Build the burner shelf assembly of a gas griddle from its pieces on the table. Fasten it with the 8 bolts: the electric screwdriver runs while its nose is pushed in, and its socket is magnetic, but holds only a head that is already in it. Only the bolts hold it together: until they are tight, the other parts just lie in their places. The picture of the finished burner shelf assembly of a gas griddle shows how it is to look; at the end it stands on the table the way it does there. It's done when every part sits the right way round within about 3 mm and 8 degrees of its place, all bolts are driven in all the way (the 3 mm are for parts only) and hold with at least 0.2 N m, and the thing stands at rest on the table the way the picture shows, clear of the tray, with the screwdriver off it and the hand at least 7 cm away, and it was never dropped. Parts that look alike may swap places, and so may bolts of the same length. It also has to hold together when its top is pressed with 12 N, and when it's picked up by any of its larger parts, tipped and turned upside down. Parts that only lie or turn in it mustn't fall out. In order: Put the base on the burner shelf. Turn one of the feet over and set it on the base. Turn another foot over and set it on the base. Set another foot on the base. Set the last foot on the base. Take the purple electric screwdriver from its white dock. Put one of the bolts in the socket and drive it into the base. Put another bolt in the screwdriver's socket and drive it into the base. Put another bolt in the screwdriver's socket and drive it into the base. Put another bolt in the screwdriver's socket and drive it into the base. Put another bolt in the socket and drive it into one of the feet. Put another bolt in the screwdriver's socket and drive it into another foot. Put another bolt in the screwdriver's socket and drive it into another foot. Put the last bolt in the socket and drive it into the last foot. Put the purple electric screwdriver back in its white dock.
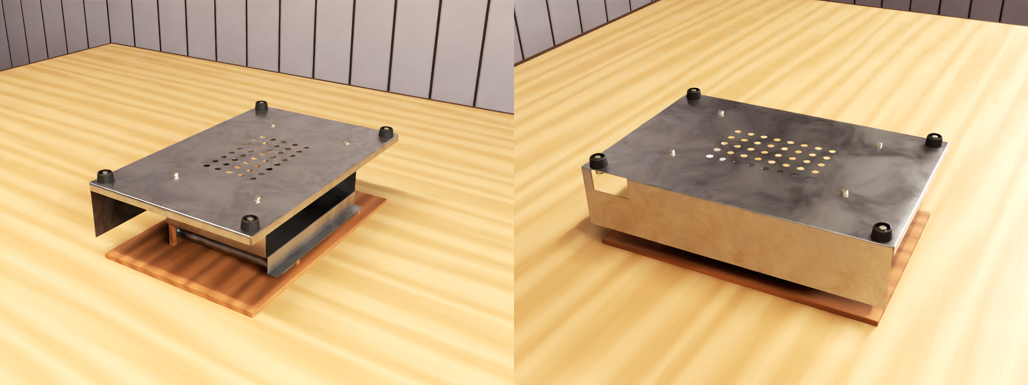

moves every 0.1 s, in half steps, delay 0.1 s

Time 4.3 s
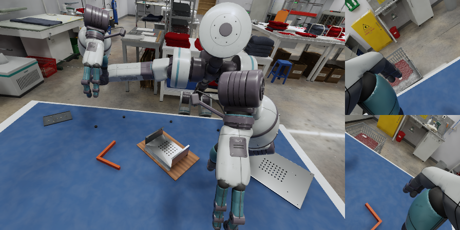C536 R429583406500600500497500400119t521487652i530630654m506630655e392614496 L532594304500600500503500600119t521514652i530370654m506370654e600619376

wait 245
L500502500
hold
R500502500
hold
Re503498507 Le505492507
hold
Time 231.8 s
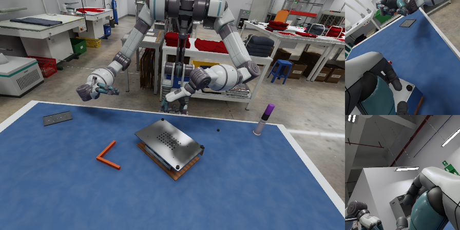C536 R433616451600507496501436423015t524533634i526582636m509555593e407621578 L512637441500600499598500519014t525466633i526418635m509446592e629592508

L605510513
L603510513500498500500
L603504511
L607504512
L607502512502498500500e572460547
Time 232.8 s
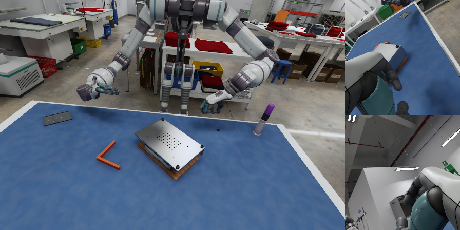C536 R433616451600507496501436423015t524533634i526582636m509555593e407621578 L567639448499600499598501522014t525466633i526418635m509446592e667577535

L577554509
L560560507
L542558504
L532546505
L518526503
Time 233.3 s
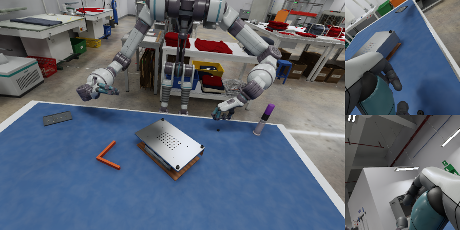C536 R433616451600507496501436423015t524533634i526582636m509555593e407621578 L586652450499600499597501522014t525466633i526418635m509446592e673575544

hold
L500500500
hold
hold
hold
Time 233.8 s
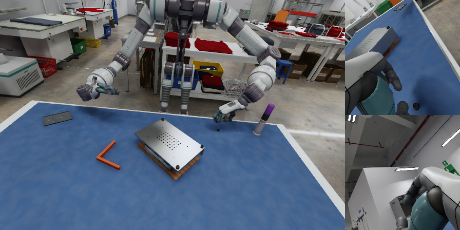C536 R433616451600507496501436423015t524533634i526582636m509555593e407621578 L588656451499600499597501522014t525466633i526418635m509446592e673575545

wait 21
L500512500
L498530500
L496554499
L496570499
L498566500500500498500e480524495
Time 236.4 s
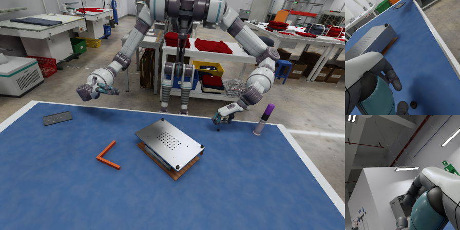C536 R433616451600507496501436423015t524533634i526582636m509555593e407621578 L588661451499600500597501522014t525466633i526418635m509446592e671578545

L498548500
L500526498
L499522504
L500510500
hold
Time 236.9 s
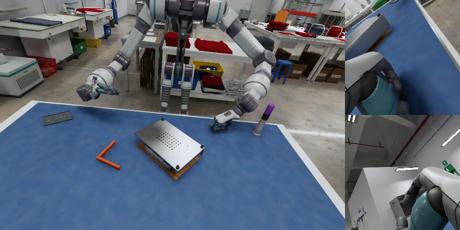C536 R433616451600507496501436423015t524533634i526582636m509555593e407621578 L588673451500600500598500522014t525466633i526418635m509446592e667583544

hold
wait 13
L500502500
L500504500
L500504500t499499500i500502500
L500504500t500495500i501505500
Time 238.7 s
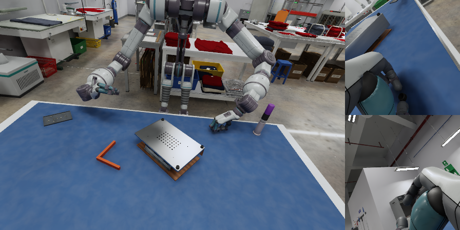C536 R433616451600507496501436423015t524533634i526582636m509555593e407620578 L588674451500600500597500522013t525466633i526418635m509446592e667583544

hold
Li500504500
Li500504501
Li500504501
Lt499498500i500504501
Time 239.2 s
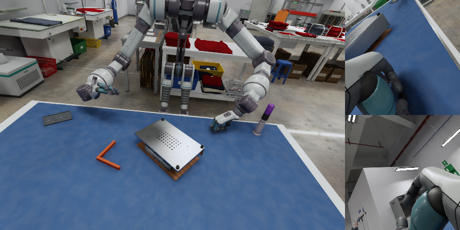C536 R433616451600507496501436423015t524533634i526582636m509555593e407621578 L587674451500600500597500522006t525461633i526424635m509446592e667583544

Lt499497500i500504500
Lt500496500i501504500
Lt500500499i500501500
Lt501498499i501502499m500500498
Li500502499m500501496
